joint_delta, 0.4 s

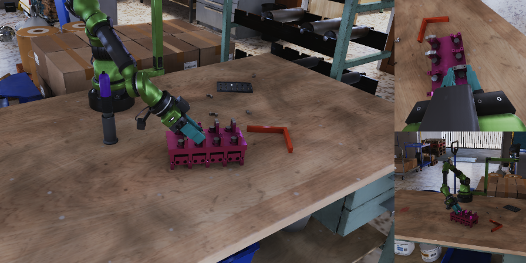R joints 39 44 39 96 17 47 -110, 511 49 102, 29 64 -71, 91 -42 0, 30. Camera 1270 -463 631, -72 49 -49, 55 84 2

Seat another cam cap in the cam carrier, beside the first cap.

R500500500500500500500515
